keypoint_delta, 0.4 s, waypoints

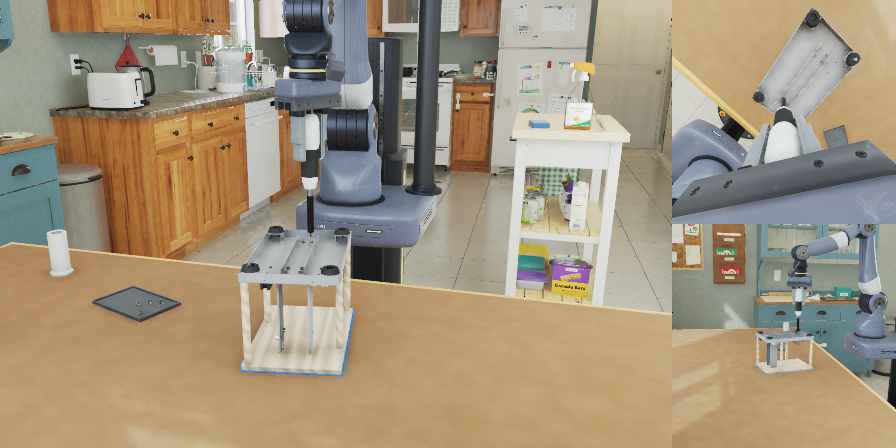R -45 173 1029, -1 100 1, -66 0 -75, 35. Base. Camera 484, 0 28 96, 100 0 0

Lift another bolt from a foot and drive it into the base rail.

R499513502477499475522499525 B500500500
